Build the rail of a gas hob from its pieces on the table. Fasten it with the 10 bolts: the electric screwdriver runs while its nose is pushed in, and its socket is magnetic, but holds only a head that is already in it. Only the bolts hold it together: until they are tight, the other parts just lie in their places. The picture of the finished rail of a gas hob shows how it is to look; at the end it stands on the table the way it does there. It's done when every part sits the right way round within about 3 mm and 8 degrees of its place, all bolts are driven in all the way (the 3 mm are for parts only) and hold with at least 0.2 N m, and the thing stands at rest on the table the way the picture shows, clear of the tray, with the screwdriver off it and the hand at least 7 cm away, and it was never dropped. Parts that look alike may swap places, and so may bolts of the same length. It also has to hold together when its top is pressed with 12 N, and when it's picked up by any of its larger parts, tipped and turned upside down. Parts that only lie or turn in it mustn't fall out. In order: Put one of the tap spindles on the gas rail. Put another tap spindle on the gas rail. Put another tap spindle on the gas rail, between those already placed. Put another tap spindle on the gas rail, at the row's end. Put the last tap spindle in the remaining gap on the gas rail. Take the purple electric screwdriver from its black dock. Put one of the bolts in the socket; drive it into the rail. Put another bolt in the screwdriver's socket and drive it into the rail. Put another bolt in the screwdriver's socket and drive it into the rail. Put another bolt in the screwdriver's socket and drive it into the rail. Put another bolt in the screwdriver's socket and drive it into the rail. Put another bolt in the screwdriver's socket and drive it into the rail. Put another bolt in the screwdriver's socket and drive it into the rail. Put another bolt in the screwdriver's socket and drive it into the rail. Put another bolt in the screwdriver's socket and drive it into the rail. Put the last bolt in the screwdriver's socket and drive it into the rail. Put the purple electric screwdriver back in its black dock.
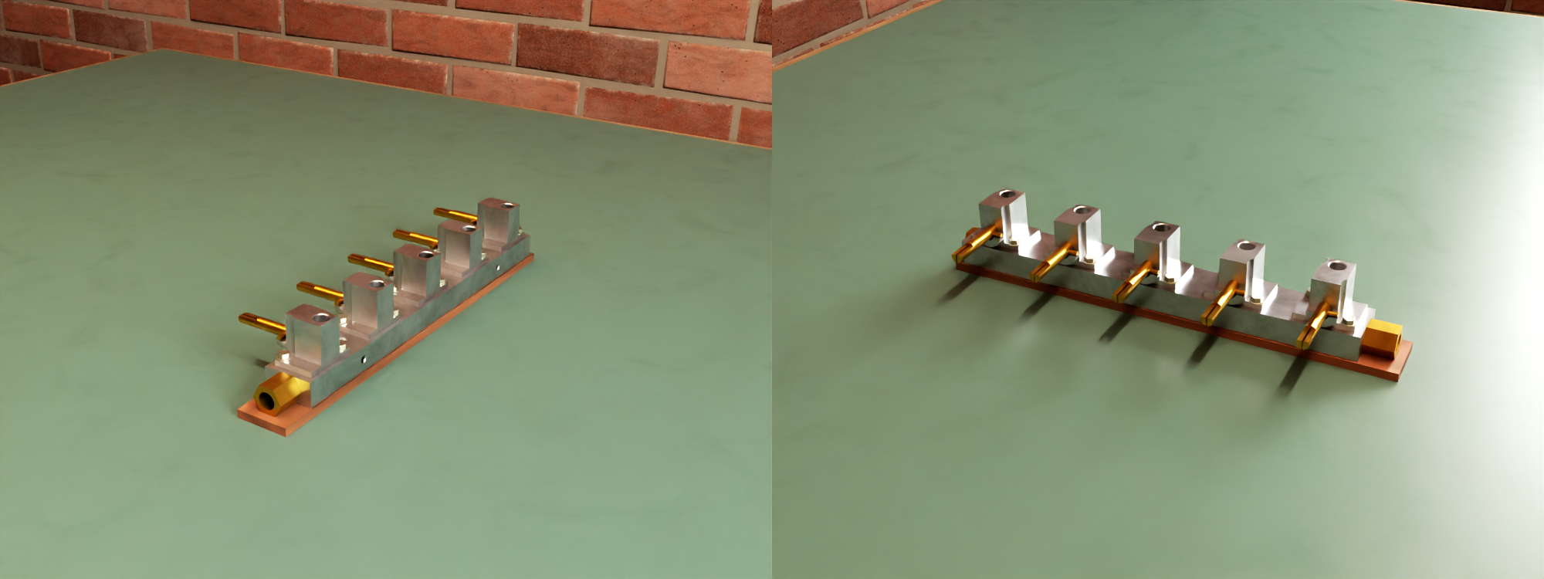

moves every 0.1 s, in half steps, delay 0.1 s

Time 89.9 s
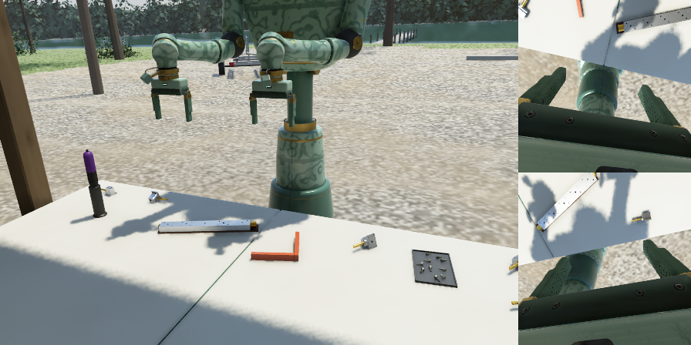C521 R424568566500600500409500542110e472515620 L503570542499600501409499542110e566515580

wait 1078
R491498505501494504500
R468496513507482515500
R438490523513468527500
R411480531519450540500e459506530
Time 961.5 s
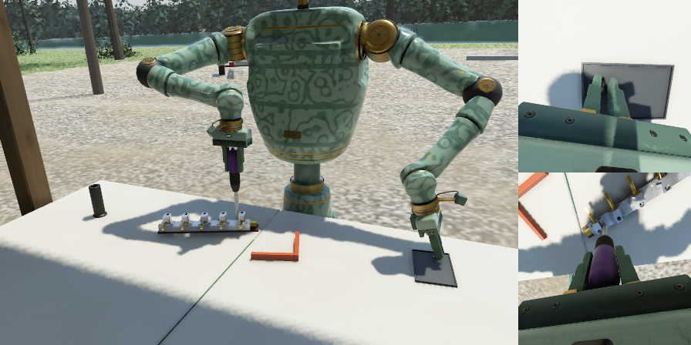C521 R473603534500600499407500536033e411531567 L611648477529594484453500412011e641547512

R499508503 L500508500
L500506500
L500504500
R499508503 L500502500
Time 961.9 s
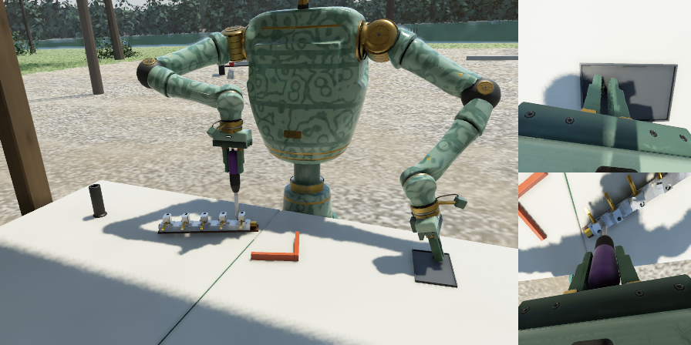C521 R473604534500600498407500536033e411531567 L611650477529594484453500412011e640548512

hold
hold
L500500500500500500489
hold
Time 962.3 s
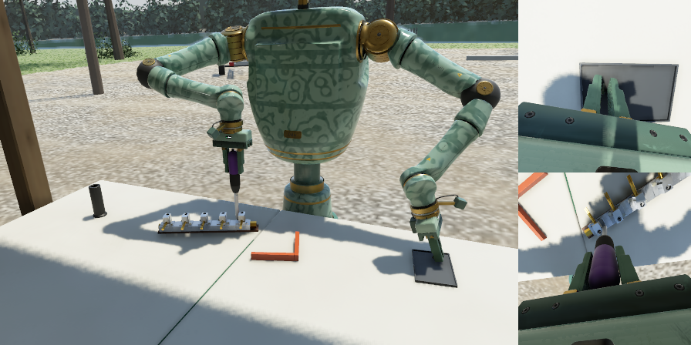C521 R473604535500600498407501536033e411531567 L611650477529594484453500412011e640548512

hold
hold
hold
hold
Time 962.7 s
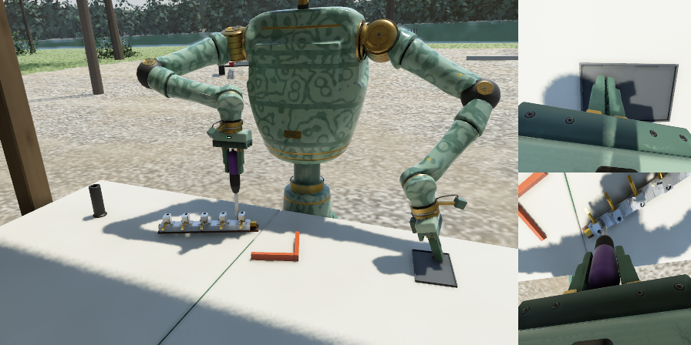C521 R473604535500600498407501536033e411531567 L611650477529594484453500412002e640548512

R498506501
hold
L500496500
R501506502 L500484500
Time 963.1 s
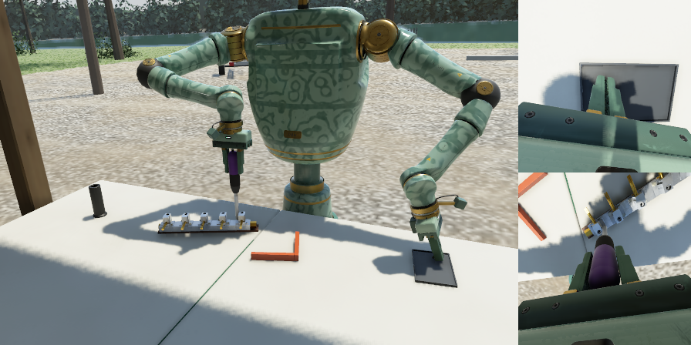C521 R473604534500600499407501536033e411531567 L611650477529594484453500412002e640548512

L488468502501500504500
R499506503 L455456511507500515500
L422452517512500523500
R498506501 L401462520513500525500
